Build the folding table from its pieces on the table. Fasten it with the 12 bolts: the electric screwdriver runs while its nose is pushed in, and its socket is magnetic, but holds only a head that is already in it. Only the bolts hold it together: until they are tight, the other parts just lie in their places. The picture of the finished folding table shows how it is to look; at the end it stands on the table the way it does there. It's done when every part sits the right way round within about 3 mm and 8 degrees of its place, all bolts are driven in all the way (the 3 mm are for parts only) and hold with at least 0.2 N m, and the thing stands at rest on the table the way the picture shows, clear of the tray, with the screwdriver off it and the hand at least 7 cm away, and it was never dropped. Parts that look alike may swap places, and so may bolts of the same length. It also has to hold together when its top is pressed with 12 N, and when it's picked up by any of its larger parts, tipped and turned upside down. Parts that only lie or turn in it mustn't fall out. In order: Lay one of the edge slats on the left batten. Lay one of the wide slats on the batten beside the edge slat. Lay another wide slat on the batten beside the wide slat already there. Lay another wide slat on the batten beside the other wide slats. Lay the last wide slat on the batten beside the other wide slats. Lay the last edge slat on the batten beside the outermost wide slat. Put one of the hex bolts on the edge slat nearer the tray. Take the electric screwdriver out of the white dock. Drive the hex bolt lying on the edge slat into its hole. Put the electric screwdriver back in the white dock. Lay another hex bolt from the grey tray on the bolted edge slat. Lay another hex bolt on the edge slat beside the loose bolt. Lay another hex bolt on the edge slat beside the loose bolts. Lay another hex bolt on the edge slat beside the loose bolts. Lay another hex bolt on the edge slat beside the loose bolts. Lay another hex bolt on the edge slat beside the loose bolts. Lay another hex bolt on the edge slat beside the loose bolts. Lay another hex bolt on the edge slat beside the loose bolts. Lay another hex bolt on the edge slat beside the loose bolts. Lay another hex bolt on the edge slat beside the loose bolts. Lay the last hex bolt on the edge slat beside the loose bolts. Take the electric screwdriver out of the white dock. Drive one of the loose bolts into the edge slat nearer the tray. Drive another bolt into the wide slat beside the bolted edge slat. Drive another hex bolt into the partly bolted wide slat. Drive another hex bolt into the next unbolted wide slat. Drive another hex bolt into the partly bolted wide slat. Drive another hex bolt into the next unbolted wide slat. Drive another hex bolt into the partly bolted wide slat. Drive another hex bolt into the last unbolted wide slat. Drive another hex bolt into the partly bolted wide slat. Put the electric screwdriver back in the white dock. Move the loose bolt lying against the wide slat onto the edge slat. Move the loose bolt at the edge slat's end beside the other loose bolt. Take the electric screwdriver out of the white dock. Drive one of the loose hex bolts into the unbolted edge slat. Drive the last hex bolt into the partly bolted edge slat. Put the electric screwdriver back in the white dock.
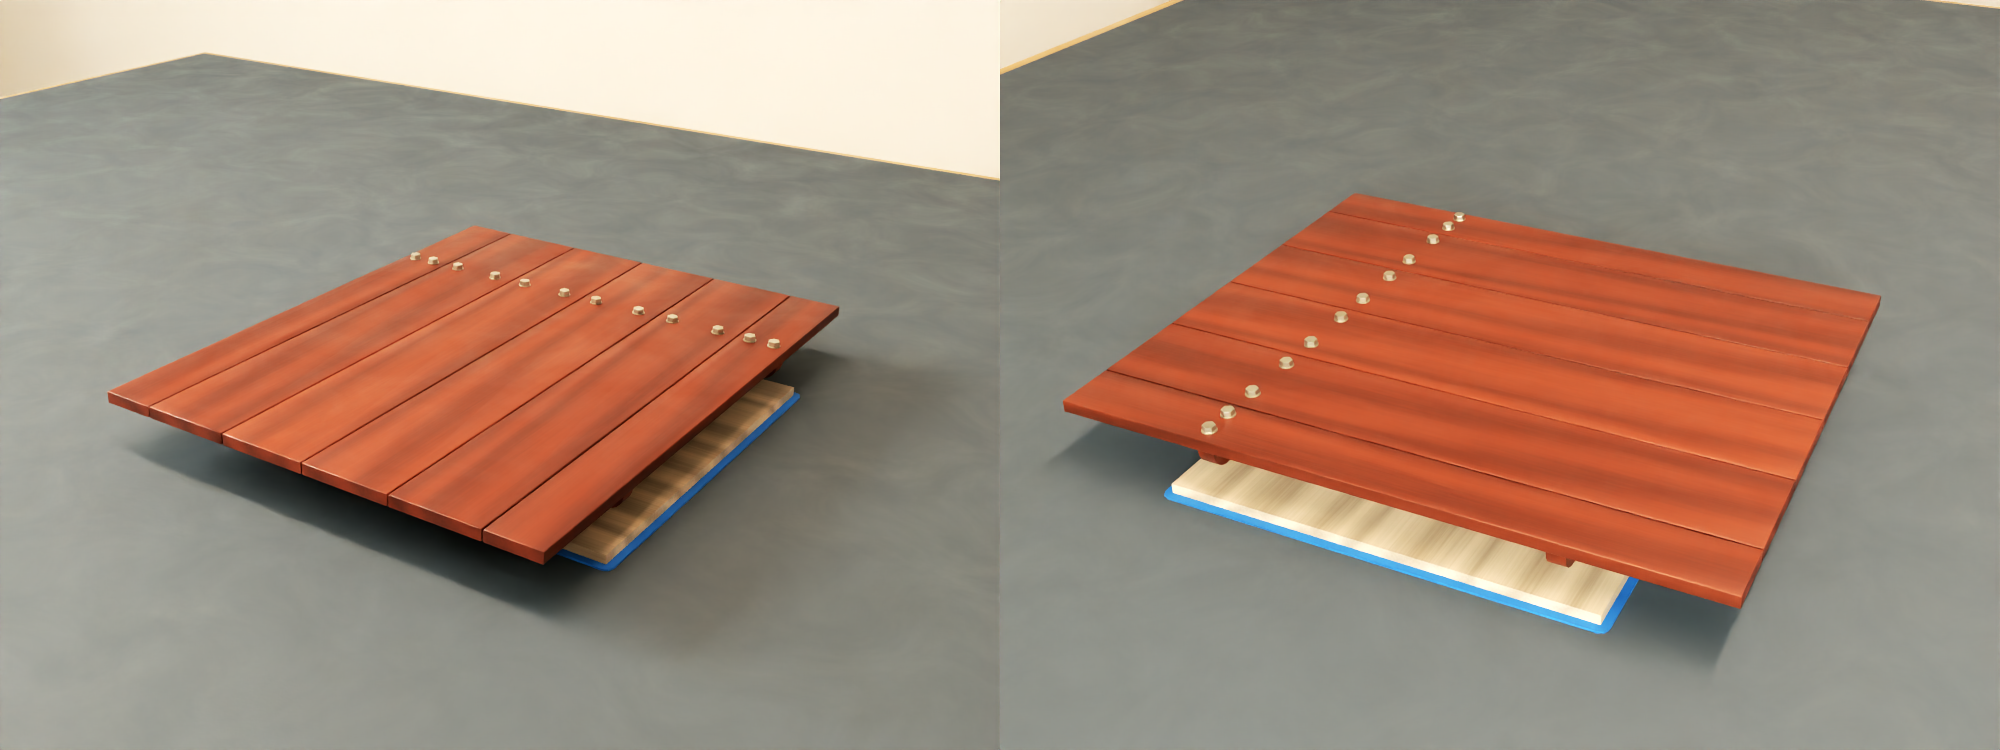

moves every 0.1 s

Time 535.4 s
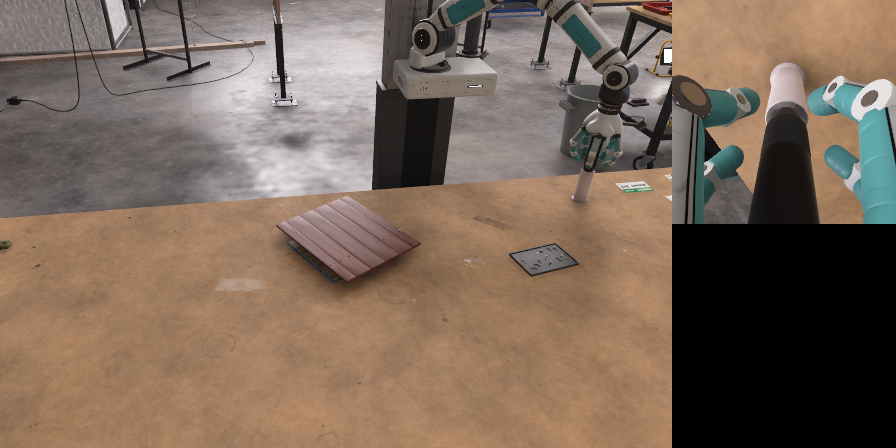C534 R688682601498600503408499461065t500459646i539488647m524533647r476533647l461487647e628568663

R498479500
R499470500
R499460501
R499454501
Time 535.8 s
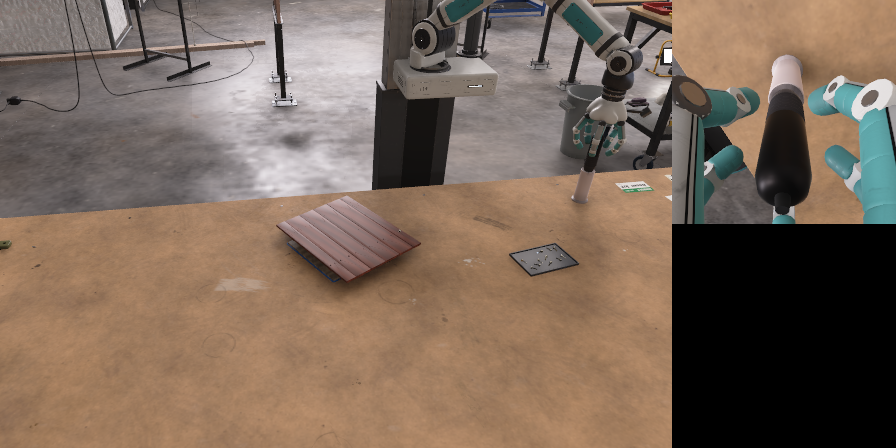C534 R688670600498600503408499461066t500459646i539488647m524533647r476533647l461487647e625564666

R499454501
R499458501
R499467502
R499476502
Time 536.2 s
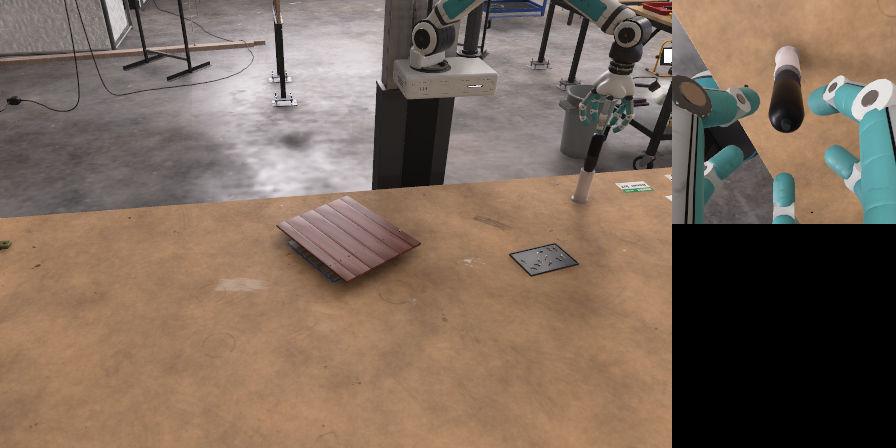C534 R688653601498600503408499461066t500459646i539488647m524533647r476533647l461487647e622559670

R499487501
R499495501
hold
hold
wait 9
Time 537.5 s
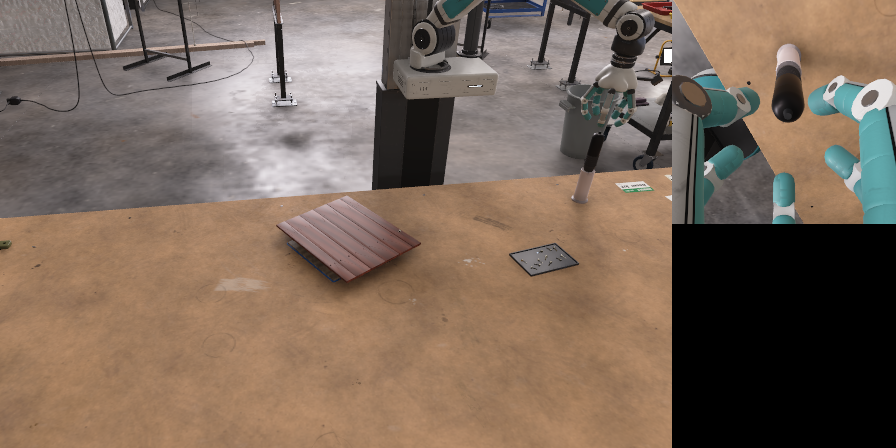C534 R688650601498600503408499461066t500459646i539488647m524533647r476533647l461487647e622558670

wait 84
R494499500
R486499499
R472499497
R460499496499500499500
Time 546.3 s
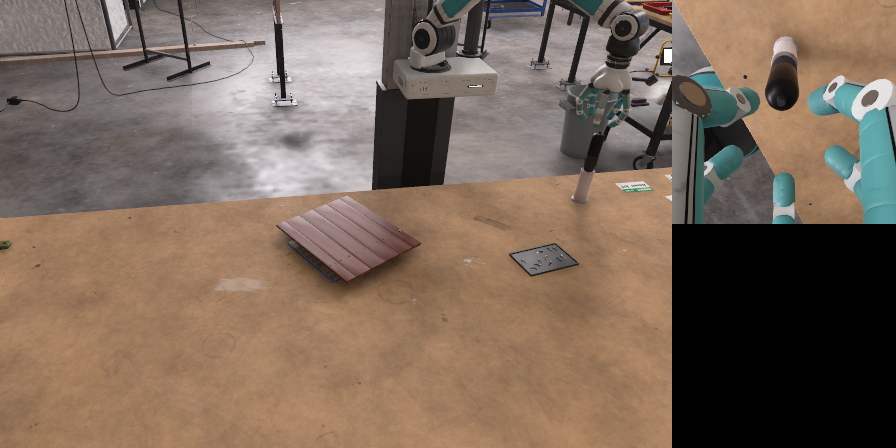C534 R682650600498600503408499461066t500459646i539488647m524533647r476533647l461487647e619556671

R451499496
R447499496499500499500
R446499495
R447499495499500500500
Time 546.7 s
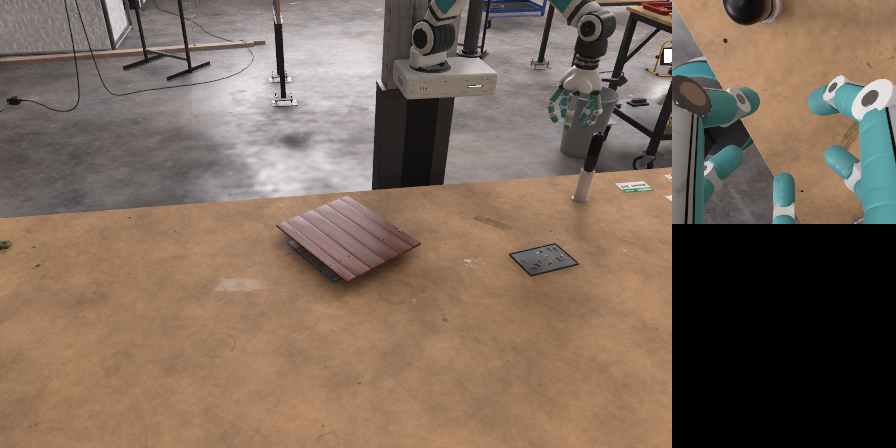C534 R661650597500600502408500461066t500459646i539488647m524533647r476533647l461487647e608549674

R449500496499500500500
R450500497499500499500
R458499498
R469498499
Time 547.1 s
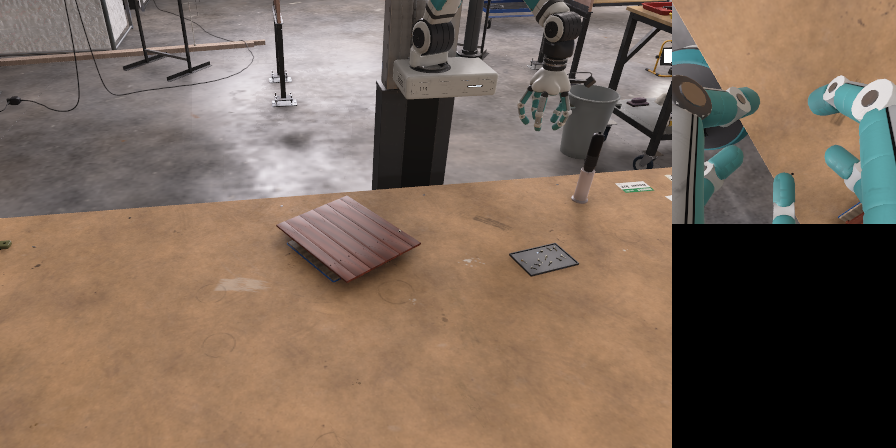C534 R641650595501600500408501461066t500459646i539488647m524533647r476533647l461487647e599545678

R482498499
hold
hold
hold
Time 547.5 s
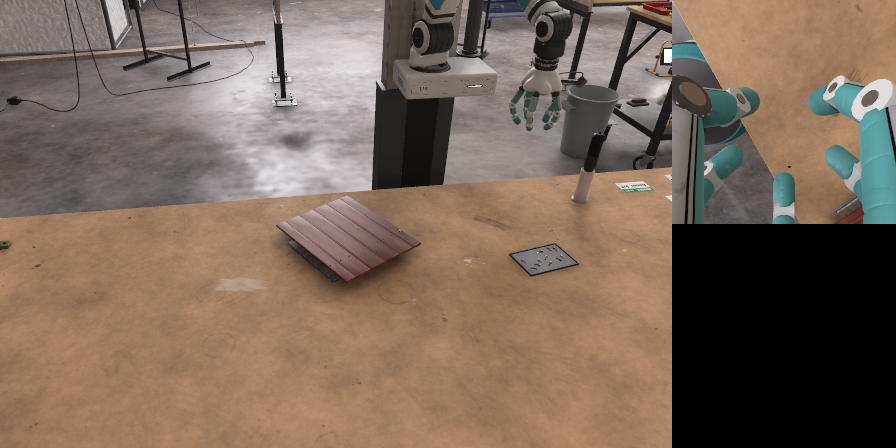C534 R636650595501600500408501461066t500459646i539488647m524533647r476533647l461487647e597544678

hold
hold
B502504500
B505512500
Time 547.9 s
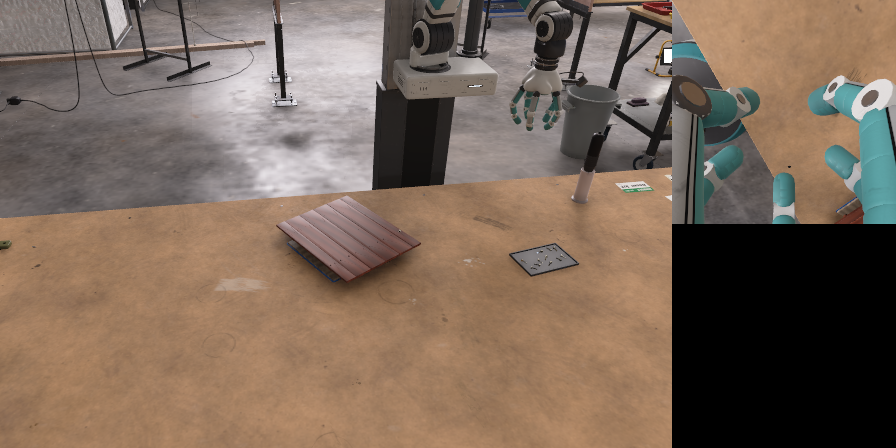C534 R637650595501600500408501461066t500459646i539488647m524533647r476533647l461487647e598544678

B509523500
B513534500
B517543500
B520550500
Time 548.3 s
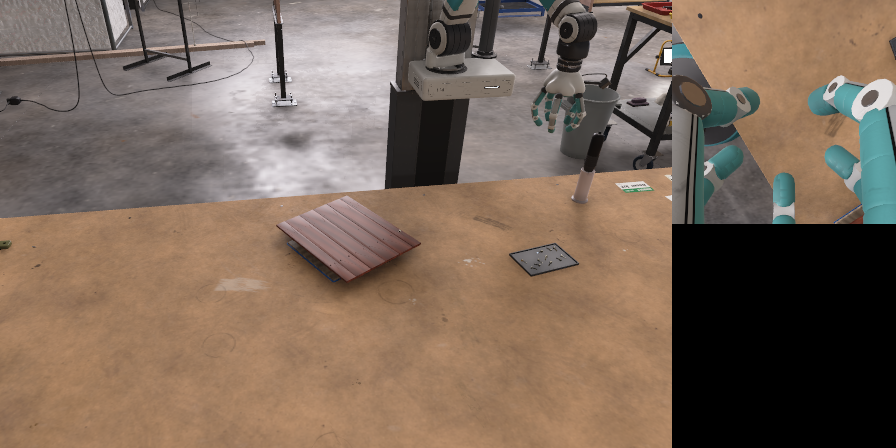C534 R653650591501600500408501461066t500459646i539488647m524533647r476533647l461487647e611544675

B522556500
B523561500
B524563500
B525563500
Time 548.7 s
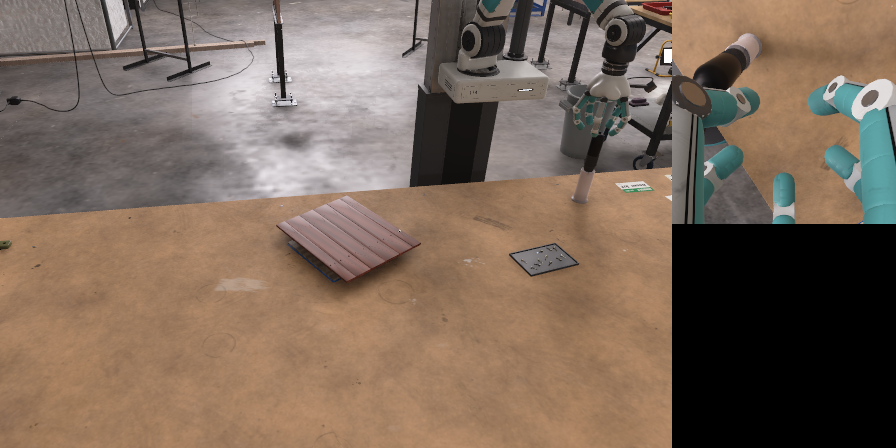C534 R681650584501600500408501461066t500459646i539488647m524533647r476533647l461487647e638544669

B524562500
B523559500
B521553500
B519546500
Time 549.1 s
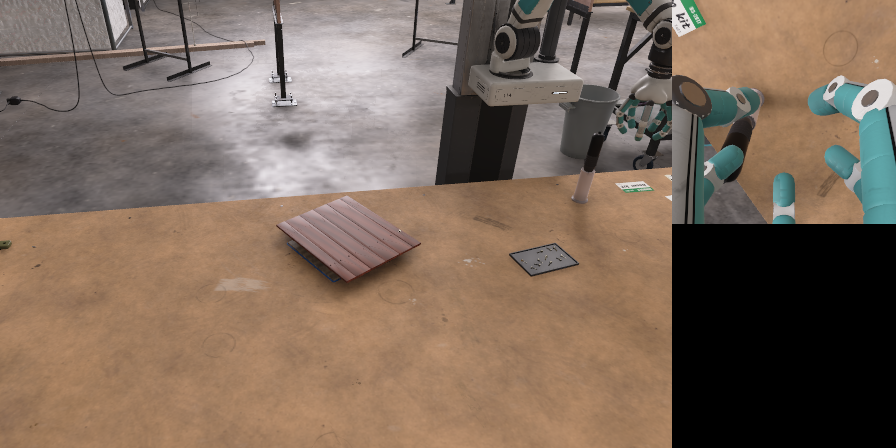C534 R706650578500600500408501461066t500459646i539488647m524533647r476533647l461487647e664544663

B515538500
B511529500
B507519500
B503509500
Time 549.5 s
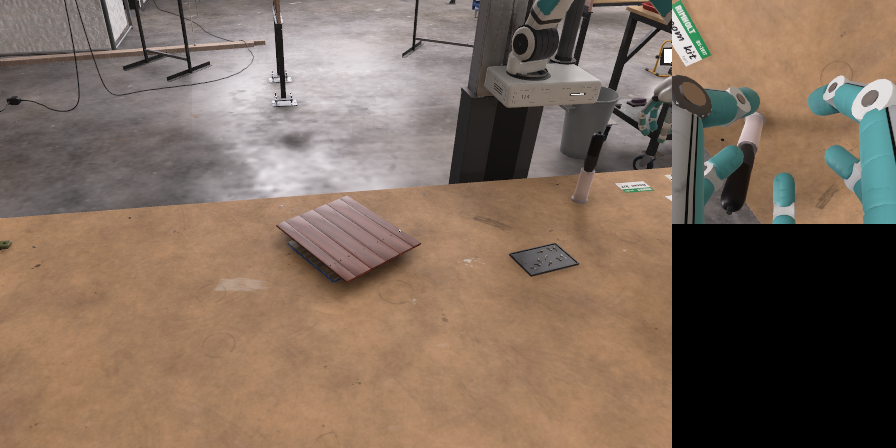C534 R717650576500600500408501461066t500459646i539488647m524533647r476533647l461487647e677544660

hold
hold
hold
hold
